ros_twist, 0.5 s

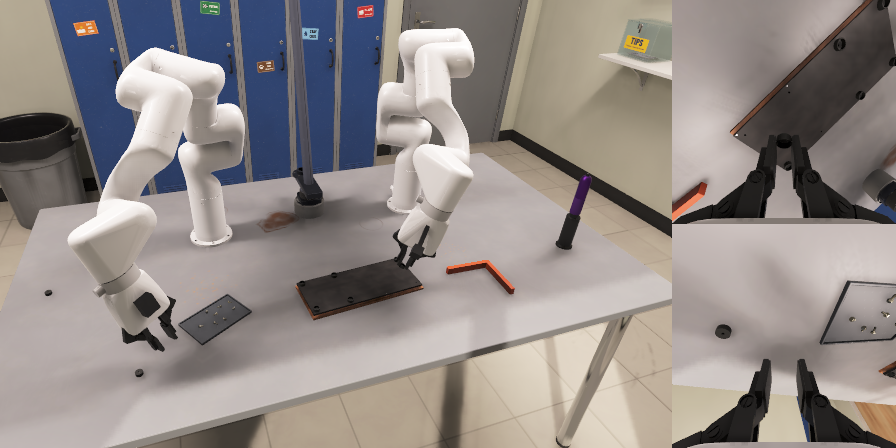R 528 -474 76, 14 32 -94, -59 79 18, 28. L 456 134 99, -13 -32 -94, -55 -77 33, 16. Camera 1318 -363 816, -80 28 -54, 32 95 2

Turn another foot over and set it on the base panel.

right_twist: {linear: {x: 0.026, y: -0.111, z: -0.061}, angular: {x: -0.34, y: -0.03, z: -0.02}}
right_gripper: {position: 0.028}
left_twist: {linear: {x: 0.014, y: 0.048, z: -0.038}, angular: {x: 0.65, y: 0.06, z: -0.05}}
left_gripper: {position: 0.010}
